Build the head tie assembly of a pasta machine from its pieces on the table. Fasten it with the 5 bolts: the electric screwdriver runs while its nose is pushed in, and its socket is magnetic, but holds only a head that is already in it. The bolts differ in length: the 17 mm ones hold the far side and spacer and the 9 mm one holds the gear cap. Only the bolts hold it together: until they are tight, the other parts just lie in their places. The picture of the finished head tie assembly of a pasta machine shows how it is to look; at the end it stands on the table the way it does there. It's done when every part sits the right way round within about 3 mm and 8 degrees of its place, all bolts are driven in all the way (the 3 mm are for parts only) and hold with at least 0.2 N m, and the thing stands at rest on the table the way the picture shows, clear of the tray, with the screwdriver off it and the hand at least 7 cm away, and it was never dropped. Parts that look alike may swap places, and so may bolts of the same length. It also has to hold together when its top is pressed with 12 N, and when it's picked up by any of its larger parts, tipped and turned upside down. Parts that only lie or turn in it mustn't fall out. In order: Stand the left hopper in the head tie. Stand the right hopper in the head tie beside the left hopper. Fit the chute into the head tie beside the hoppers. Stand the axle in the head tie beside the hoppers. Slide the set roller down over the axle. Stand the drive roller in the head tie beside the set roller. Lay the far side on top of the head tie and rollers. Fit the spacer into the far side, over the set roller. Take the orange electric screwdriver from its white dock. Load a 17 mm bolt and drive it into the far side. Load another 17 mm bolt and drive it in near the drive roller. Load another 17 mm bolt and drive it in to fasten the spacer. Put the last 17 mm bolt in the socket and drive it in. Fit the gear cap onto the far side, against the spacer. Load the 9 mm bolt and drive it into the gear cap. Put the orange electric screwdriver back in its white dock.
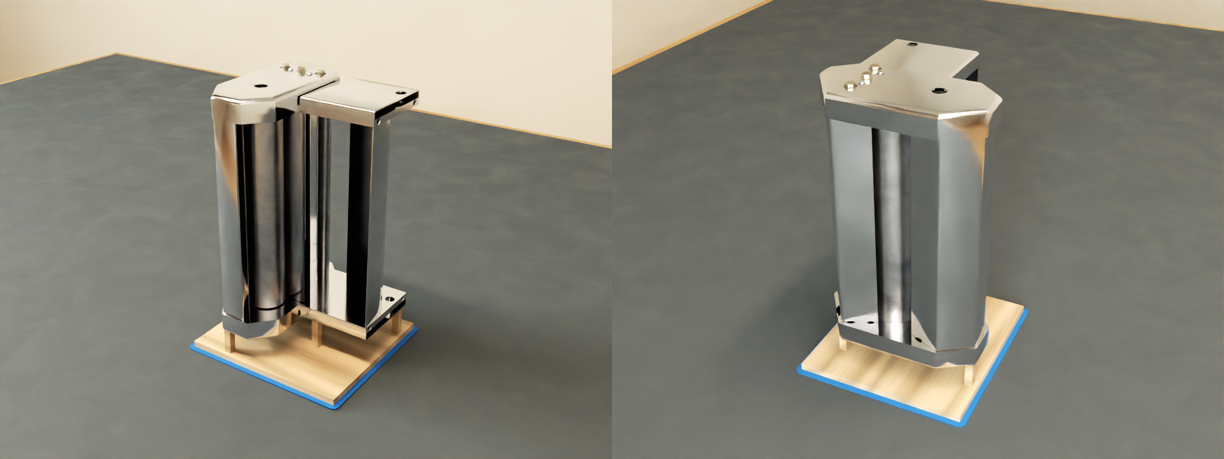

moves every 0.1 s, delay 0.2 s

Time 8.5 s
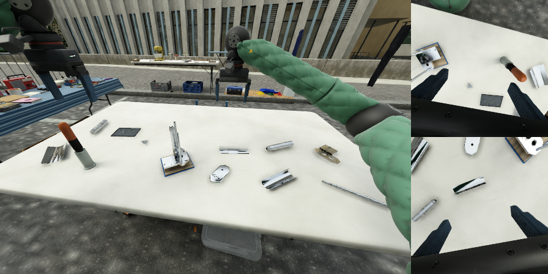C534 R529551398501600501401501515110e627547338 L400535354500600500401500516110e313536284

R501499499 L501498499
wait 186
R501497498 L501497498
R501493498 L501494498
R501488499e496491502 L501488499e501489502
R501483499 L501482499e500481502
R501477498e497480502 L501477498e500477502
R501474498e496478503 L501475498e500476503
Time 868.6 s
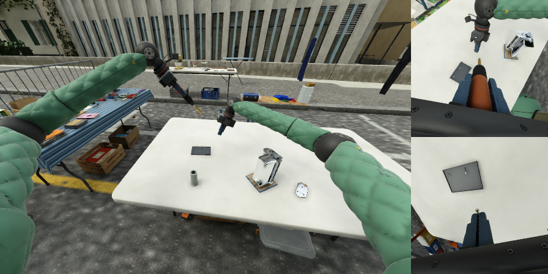C534 R524623439461591487592539502002e616575340 L478551420558579518528501404030e350556339

R522482492512471511500 L550498497
R522481491513472511500 L550501498
R521480492514472511500 L552502499
R522480494514472511500 L553501498e542498524
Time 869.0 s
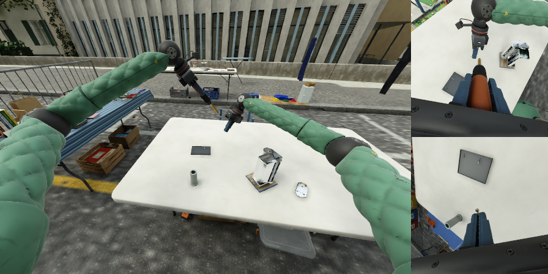C534 R534615436453587485573548548002e624577336 L500551419559579519528501404030e364555350

R522480494515473512500 L546500499
R524480493516473512500 L537500500
R523482492516474512500 L530504500
R521479493517474512500 L524506500
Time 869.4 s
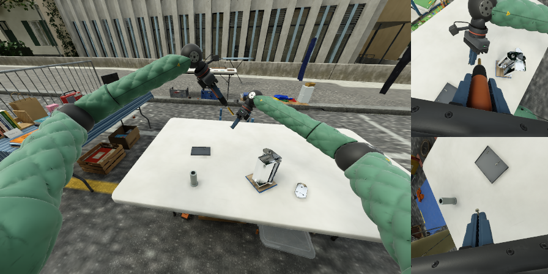C534 R543608434446582483537542583002e630579331 L521553420559579518528501404030e380554359

R520480494517475512500 L518509502
R518482494516478511500 L512509503
R516486494513483509500 L507507502
R512488495510487507500 L503504501
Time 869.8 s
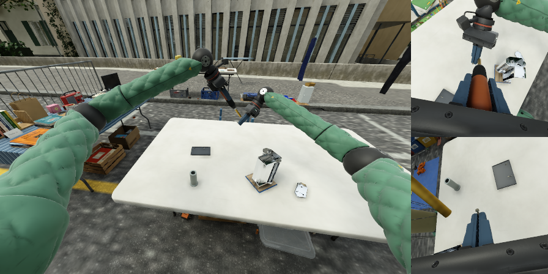C534 R553600431438576481496521598002e635581327 L531557421559579519528501404030e388555363

R507490496507490505500 L502501499
R504493498505494503500 L502500498
R503495498504496503500
R504495497503496502500 L499498499
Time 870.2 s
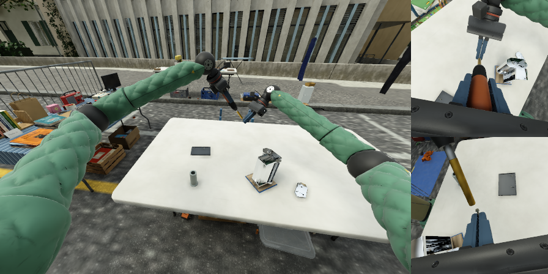C534 R558596430435573480476506597002e638583325 L533560421559579519528501404030e390556364

R503496497502497501500
hold
R499499499
hold
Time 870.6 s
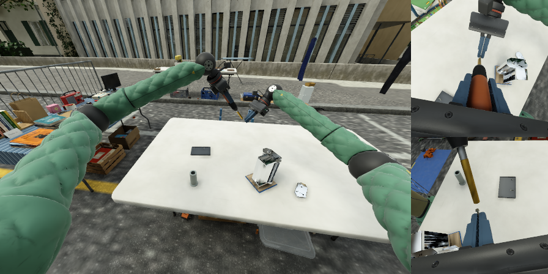C534 R559595429434572480472501596002e639583324 L533560421559579519528501404030e390557364

hold
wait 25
R499498499
R496497499
R493495499
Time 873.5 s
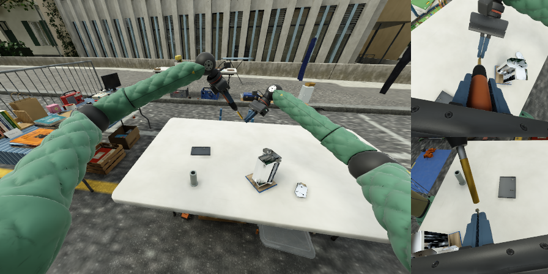C534 R559595429434572480472501596002e638583324 L533560421559579519528501404030e390556364

R493494499
R495495498
R496496498
R497496498
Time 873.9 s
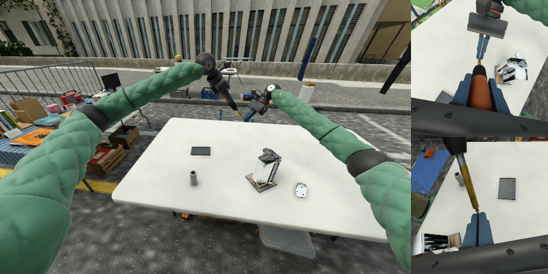C534 R557594429434572480472501596002e638583325 L533560421559579519528501404030e391556364

R498496498
R498495498
L500499499
R499496497
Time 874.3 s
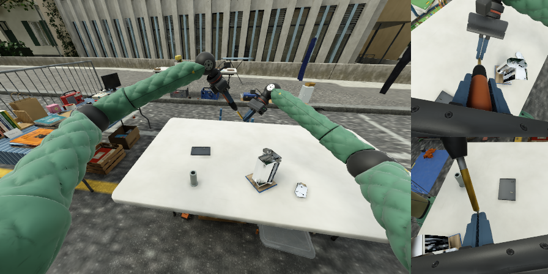C534 R556593429434572480472501596002e638583325 L533560421559579518528501404030e390556364

R498496498
hold
R497495499
R496495498
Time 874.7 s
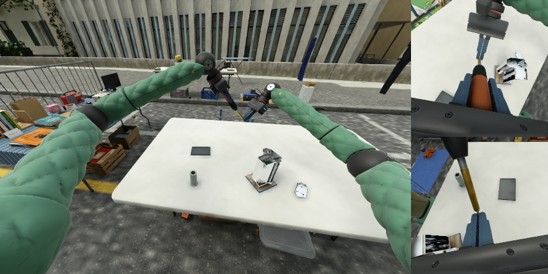C534 R556593429434572480472501596002e638582325 L533560421559579518528501404030e390556364

R496495497
R497494498
R497495498
hold
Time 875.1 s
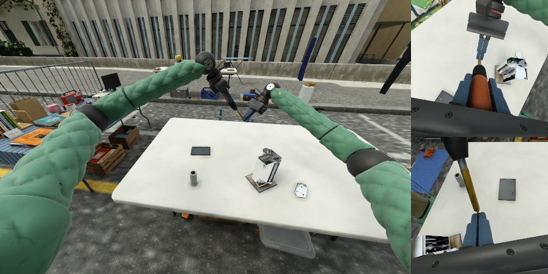C534 R556592429434573480472501596001e638582325 L532560421559579518528501404030e390556364

R498497498
R500498499
hold
R499498499
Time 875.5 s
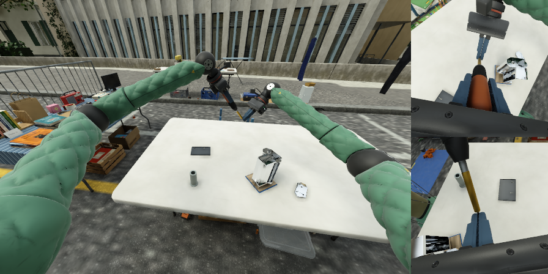C534 R556592429434572480472501596001e638582325 L532560421558579518528501404030e390556364

hold
hold
hold
hold
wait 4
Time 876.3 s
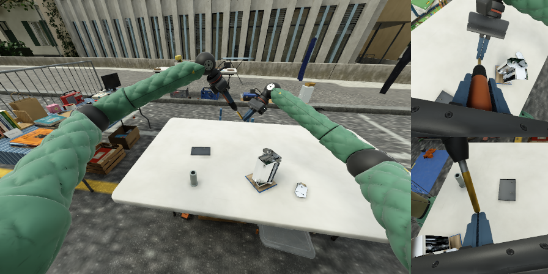C534 R556592429434572480472501596001e637582325 L533560421559579519528502404030e390556364

hold
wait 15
R500499499500500500514
R500499499500500500508
hold
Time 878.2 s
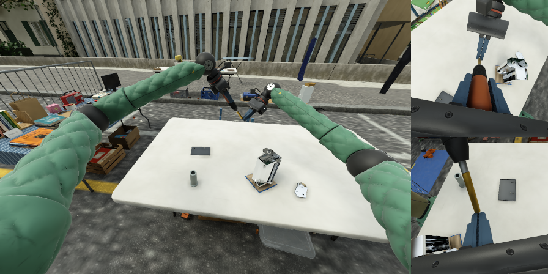C534 R556592429434572480472501596001e637582325 L533560421559579519528502404030e390556364

hold
R501498499
R507493501
R512489503
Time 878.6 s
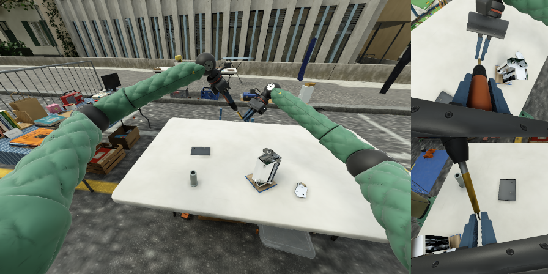C534 R556592429434572480472501596008e637582325 L533560421559579518528501404030e391557364

R513487503
R511489502
R507493501
hold
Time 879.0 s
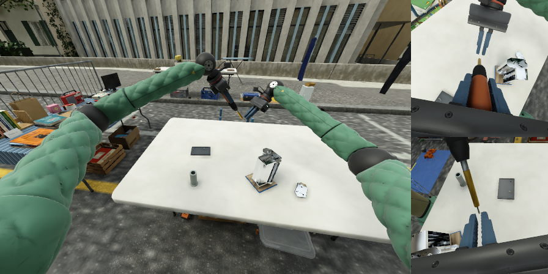C534 R560589430434572480472501596008e638580325 L533560421559579519528501404030e391557364

hold
R499498499
hold
hold
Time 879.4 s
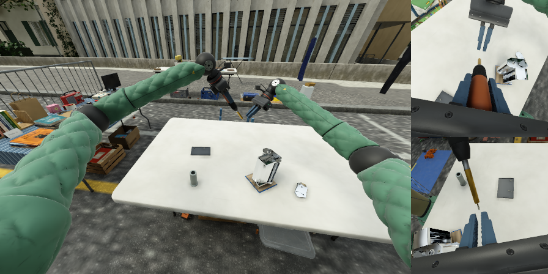C534 R562588431434572480472501596008e638579325 L533560422559579519528501404030e390557364

hold
hold
hold
hold
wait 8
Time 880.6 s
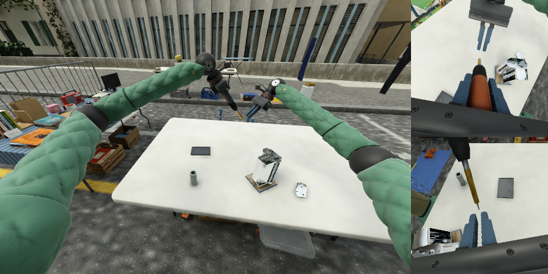C534 R562588431434572480472501596008e638579325 L533560421559579519528501404030e390557364

hold
hold
hold
hold
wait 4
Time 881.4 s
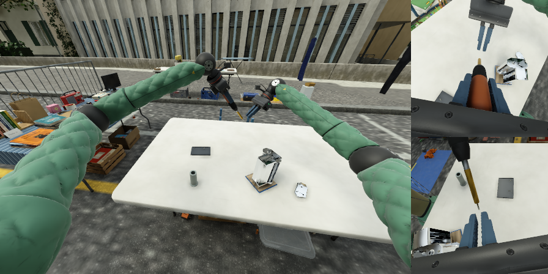C534 R562588431434572480472501596008e638579325 L533560421559579519528501404030e390557364

hold
hold
hold
hold
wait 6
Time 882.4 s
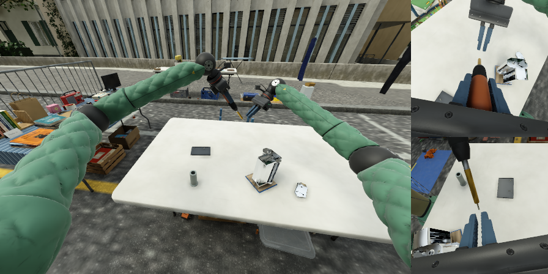C534 R562588431434572480472501596008e638579325 L533560421559579519528501404030e390557364

hold
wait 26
R506492499
R516482501500501500508
R522482493497506495500
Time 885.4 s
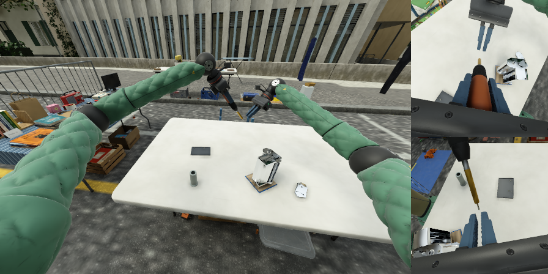C534 R563587431434572479472501596008e638579325 L533560421559579519528501404030e390557364

R524493478491514487516
R523504466488521482500
R519511460487524481508
R515514460488525481500
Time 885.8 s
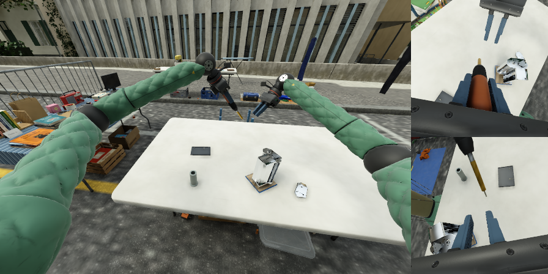C534 R572583425441579482487513598024e645575321 L533560421559579519528501404030e390557363

R514515461489526481508
R515515460491526482500
R515516460493527482508
R515515459494528482500
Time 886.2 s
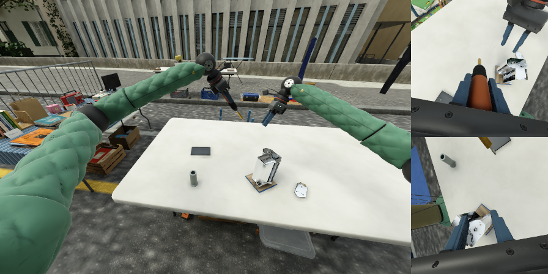C534 R579590408459590487531527591040e659571308 L533560422559579519528502404030e390557364

R514512459495529483500e517491479
R513511460497528484500
R512512462499526486500
R510516469500522488500
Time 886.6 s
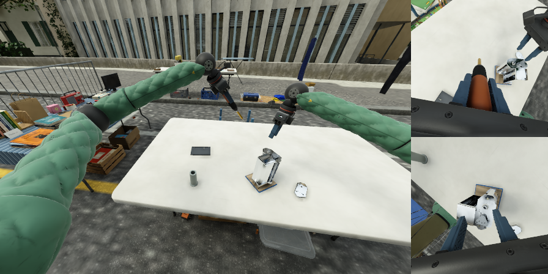C534 R586597390480598493573520566048e669567295 L533560422559579519528502404030e390556364

R508519477500517491500
R504520486500510495500
R500518494500504498500
R497514498
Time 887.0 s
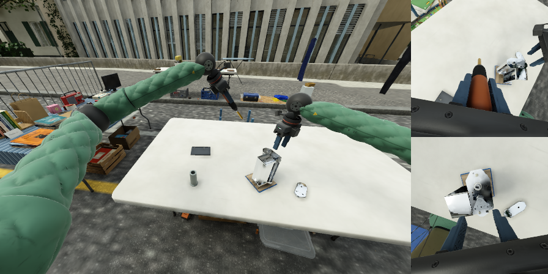C534 R590605379494600497591506540048e675566286 L533560422559579519528502404030e390557365

R497510499
R498507499
R499504498
R499502498
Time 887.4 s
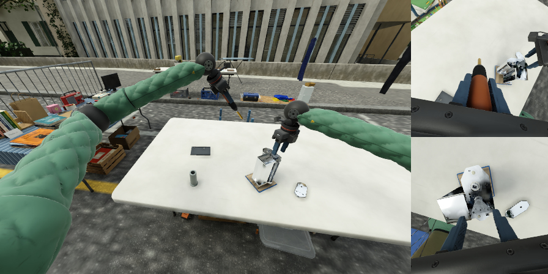C534 R590611378495600497592506539048e676569285 L533560422559579519528501404030e390557364

hold
hold
hold
hold
hold
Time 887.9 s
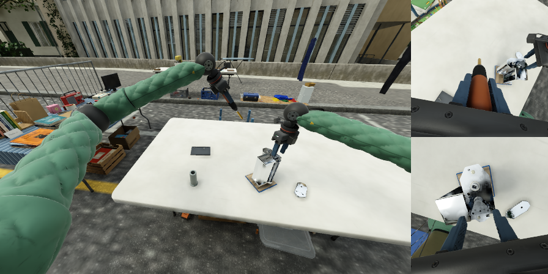C534 R590613378495600497592506539048e676569284 L533560422559579519528502404030e390557364

hold
hold
hold
hold
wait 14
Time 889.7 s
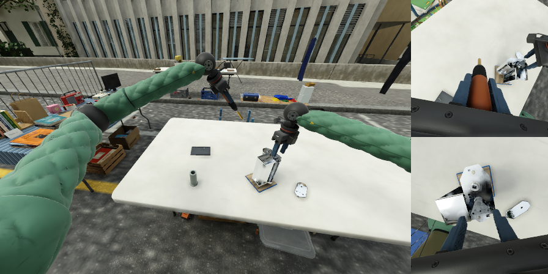C534 R590613378495600497592506539048e676569284 L533560422559579519528501404030e390557364

hold
hold
hold
hold
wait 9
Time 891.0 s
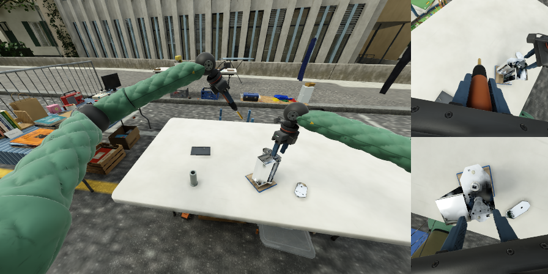C534 R590613378495600497592506539048e676569284 L533560422559579519528501404030e390557364

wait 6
R499501500
R500507500
R500510500
R499509500
R499506500
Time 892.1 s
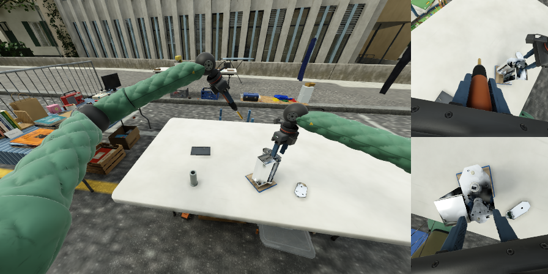C534 R590615378495600497592506539048e676570284 L533560422559579519528502404030e390557364

hold
hold
hold
hold
